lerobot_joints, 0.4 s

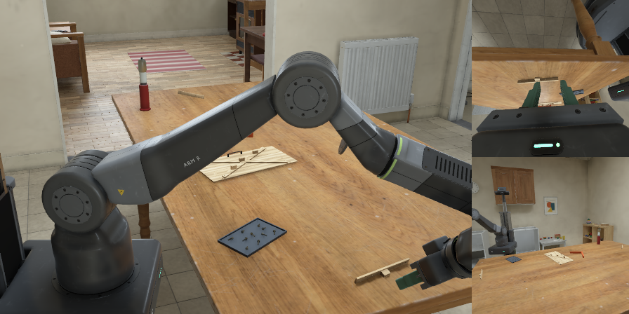R joints 10 69 42 32 97 48, 660 -44 841, -31 59 -75, -89 -47 0, 40. Torso joints 432. Base. Camera 311 -816 1420, 2 92 -39, 100 -2 0
{"j1.pos": 10.0, "j2.pos": 68.6, "j3.pos": 42.1, "j4.pos": 31.8, "j5.pos": 97.3, "j6.pos": 48.2, "grip.pos": 36, "t1.pos": 431.9, "forward.pos": 0.0, "left.pos": 0.0, "turn_left.pos": 0.0}

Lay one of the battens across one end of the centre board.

{"j1.pos": 6.9, "j2.pos": 75.1, "j3.pos": 34.4, "j4.pos": 45.7, "j5.pos": 105.5, "j6.pos": 53.3, "grip.pos": 36, "t1.pos": 431.9, "forward.pos": 0.0, "left.pos": 0.0, "turn_left.pos": 0.0}
